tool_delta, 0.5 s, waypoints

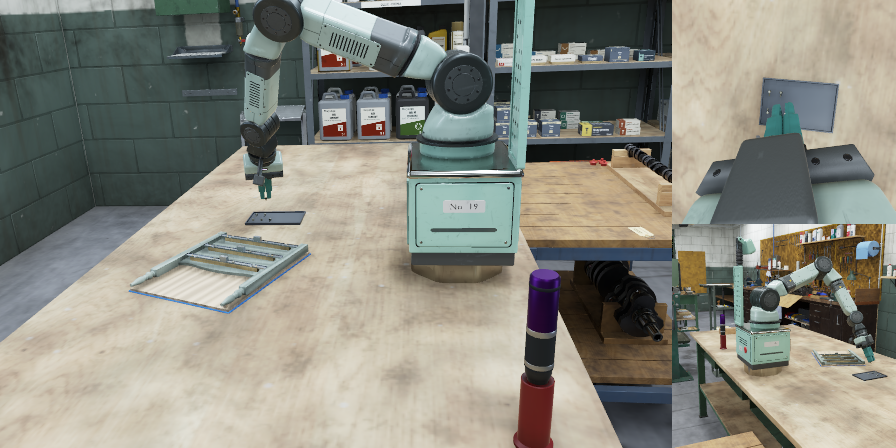R -206 443 1534, -7 86 50, 99 -1 16, 5. Camera 1284, -2 33 94, 100 5 0

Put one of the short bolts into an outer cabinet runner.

R459464457519454445502
